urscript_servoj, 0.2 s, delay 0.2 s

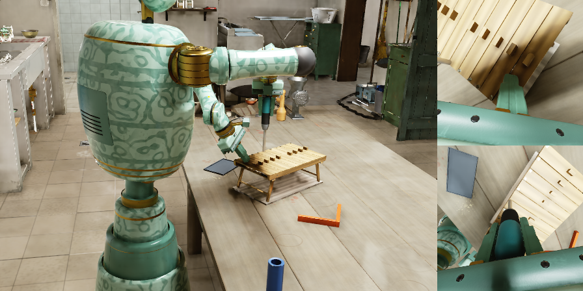R joints 98 34 -98 100 -120 100 -10, 471 -139 1030, 1 0 -100, 71 -71 0, 31. L joints 78 -15 -115 95 59 -88 -101, 336 -176 891, 50 -29 -82, -85 -32 -41, 0. Torso joints 380. Base. Camera -816 -1275 1507, 64 69 -34, 74 -67 2
servoj([1.7110, 0.5856, -1.7075, 1.7436, -2.0904, 1.7452, -0.1693]) # right
rq_move(183) # right
servoj([1.3534, -0.2536, -2.0083, 1.6655, 1.0320, -1.5344, -1.7701]) # left
rq_move(255) # left
set_torso([0.380])
set_base([0.000, 0.000, 0.0000])

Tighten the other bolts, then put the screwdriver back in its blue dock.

servoj([1.7038, 0.5853, -1.7104, 1.7409, -2.0934, 1.7389, -0.1673]) # right
rq_move(255) # right
servoj([1.3522, -0.2523, -2.0097, 1.6620, 1.0335, -1.5285, -1.7753]) # left
rq_move(251) # left
set_base([0.000, 0.000, -0.0001])
